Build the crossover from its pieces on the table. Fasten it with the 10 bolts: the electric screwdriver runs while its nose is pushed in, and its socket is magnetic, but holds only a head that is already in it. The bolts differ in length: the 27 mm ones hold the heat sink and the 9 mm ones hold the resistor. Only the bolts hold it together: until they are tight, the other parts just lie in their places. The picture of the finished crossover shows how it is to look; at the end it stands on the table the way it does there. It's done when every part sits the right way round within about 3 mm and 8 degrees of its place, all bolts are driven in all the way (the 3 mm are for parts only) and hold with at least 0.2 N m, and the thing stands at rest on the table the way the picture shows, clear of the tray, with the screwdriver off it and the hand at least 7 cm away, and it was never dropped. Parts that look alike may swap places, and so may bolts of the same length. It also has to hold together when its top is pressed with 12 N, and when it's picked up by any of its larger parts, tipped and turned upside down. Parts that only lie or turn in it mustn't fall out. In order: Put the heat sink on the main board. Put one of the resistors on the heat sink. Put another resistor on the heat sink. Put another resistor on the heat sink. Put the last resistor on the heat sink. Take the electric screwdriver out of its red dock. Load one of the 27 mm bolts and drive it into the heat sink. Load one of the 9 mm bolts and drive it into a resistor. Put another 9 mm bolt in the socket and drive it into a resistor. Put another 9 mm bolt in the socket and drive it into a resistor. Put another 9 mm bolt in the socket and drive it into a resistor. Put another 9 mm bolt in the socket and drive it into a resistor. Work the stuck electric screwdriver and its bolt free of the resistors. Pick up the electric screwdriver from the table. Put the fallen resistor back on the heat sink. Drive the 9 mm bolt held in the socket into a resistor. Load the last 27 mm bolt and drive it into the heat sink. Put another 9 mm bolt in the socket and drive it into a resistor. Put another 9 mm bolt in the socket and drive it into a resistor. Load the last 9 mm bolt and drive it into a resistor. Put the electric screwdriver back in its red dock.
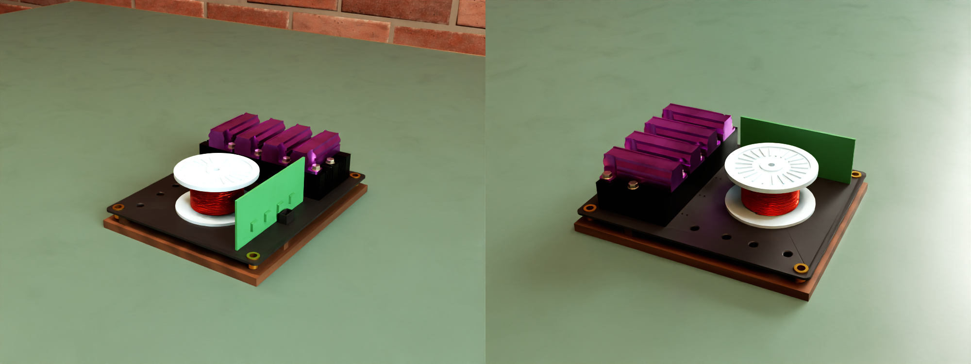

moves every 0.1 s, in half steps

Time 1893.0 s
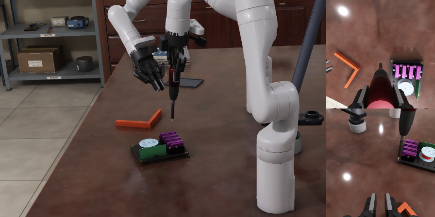C522 R486658706543569442420500441013e512559776 L499634661491599512533515407037e546522591

L476500465485444480500
L481500470485452484500
L487500480488464488500
L490500485493478493500
L495500493495490497500
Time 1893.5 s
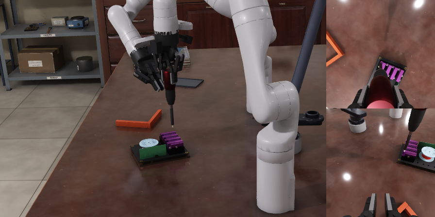C522 R486658706543569442420500441013e512559776 L495634656500600501563501422037e541526598

hold
hold
hold
hold
hold
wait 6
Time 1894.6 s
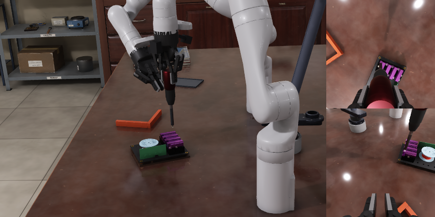C522 R486658706543569442420500441013e512559776 L495634656500600500563500422037e541526598

hold
hold
hold
hold
hold
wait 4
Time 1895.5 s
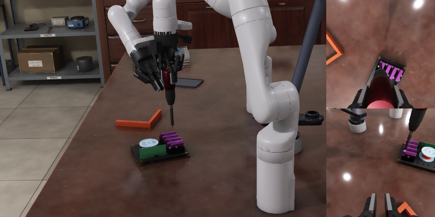C522 R486658706543569442420500441013e512559776 L495634656500600500563500422037e541526598

hold
hold
hold
hold
hold
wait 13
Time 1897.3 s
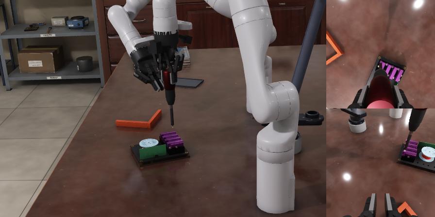C522 R486658706543569442420500441013e512559776 L495634656500600500563500422037e541526598

hold
hold
hold
hold
hold
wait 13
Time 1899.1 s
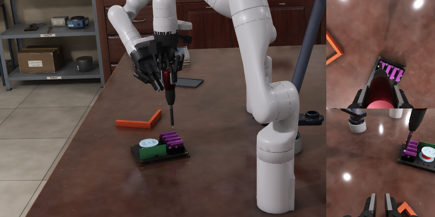C522 R486658706543569442420500441013e512559776 L495634656500600500563500422037e541526598

hold
hold
hold
hold
hold
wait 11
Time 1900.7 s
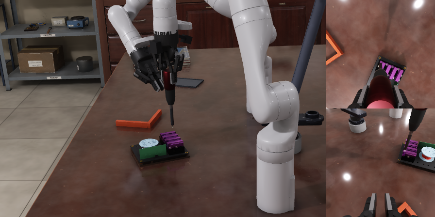C522 R486658706543569442420500441013e512559776 L495634656500600500563500422037e541526598

hold
hold
hold
hold
hold
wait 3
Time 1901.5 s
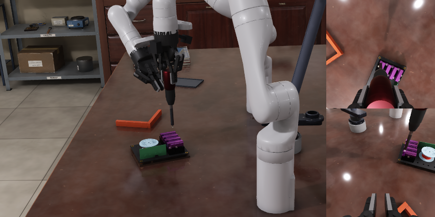C522 R486658706543569442420500441013e512559776 L495634656500600500563500422037e541526598

hold
hold
hold
hold
hold
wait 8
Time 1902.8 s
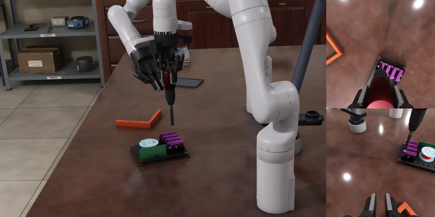C522 R486658706543569442420500441013e512559776 L495634656500600500563500422037e541526598

hold
hold
hold
L500500500
L500512502
L500522502
